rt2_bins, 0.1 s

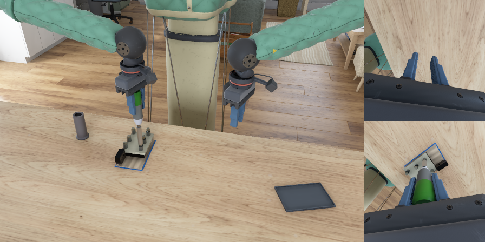R 621 -10 205, -3 0 -100, 94 -34 -3, 31. L 589 295 186, 0 0 -100, 94 -34 0, 26. Base. Camera 1413 334 721, -81 -21 -55, -24 97 0

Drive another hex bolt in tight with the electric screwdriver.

0 128 128 128 128 127 128 255 128 128 128 128 128 128 194 128 128 128
